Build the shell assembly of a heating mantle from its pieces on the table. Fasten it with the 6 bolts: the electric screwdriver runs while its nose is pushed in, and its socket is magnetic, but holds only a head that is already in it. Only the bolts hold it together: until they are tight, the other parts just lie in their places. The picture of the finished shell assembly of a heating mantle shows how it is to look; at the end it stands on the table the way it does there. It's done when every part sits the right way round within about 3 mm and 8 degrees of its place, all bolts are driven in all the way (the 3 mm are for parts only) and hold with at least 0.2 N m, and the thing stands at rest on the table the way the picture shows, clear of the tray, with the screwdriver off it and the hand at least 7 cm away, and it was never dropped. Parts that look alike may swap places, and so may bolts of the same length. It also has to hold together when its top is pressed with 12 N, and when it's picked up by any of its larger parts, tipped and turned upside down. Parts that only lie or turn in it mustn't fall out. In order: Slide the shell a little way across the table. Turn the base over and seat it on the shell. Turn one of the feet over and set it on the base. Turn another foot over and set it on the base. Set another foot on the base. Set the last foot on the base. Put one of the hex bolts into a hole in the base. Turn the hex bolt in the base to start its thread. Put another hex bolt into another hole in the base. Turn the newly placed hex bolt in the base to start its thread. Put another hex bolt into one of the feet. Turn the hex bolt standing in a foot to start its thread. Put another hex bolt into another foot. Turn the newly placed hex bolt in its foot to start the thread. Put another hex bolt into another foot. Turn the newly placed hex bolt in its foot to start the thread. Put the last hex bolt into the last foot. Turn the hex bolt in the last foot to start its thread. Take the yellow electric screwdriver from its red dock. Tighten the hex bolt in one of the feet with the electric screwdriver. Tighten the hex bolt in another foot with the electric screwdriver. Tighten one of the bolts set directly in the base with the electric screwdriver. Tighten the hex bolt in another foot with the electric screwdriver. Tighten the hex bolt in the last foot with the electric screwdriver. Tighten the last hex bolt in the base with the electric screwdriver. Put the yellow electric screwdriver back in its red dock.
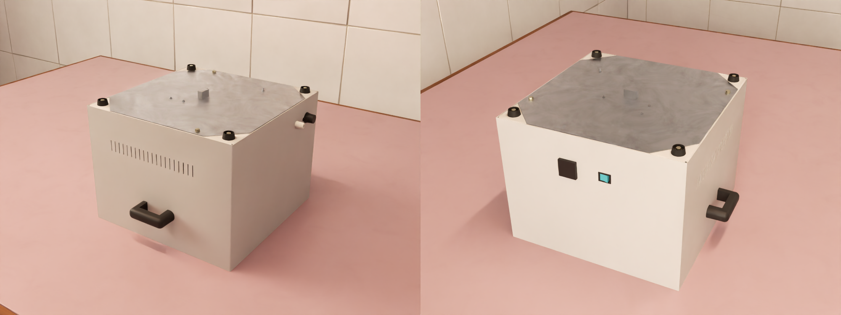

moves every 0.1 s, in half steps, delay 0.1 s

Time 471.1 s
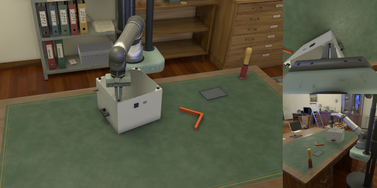C534 R478711553500600499400500492005e497656642

hold
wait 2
R500502500500500500490
R500498500
R500494500
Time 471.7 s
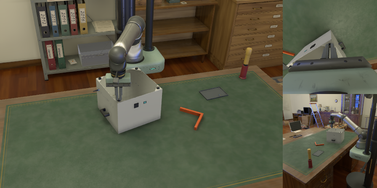C534 R478711553499600499400499493005e497655642

hold
R498494501500502500500
hold
hold
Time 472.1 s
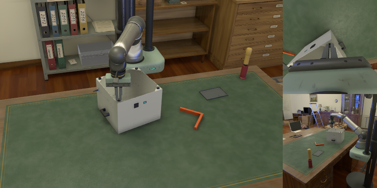C534 R478711553500600499400499494005e497656642

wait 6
R500494500500500500515
R500494500500500500513
hold
R500504500
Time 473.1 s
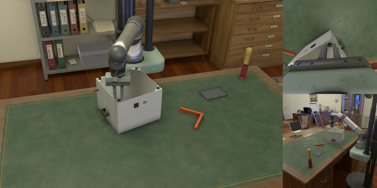C534 R478710553500600499400500494018e496655642

R500500500
R500486503
R500476503
R500472500
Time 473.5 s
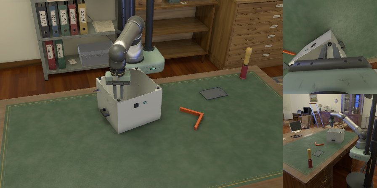C534 R478708553500600499400500494018e496655642

R500478500
hold
hold
hold
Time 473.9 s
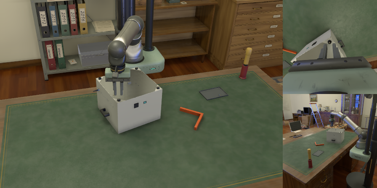C534 R478705554500600499400499494018e495655642

hold
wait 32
R504498502500494500505
R514492507500486500500
R530488514500472500500
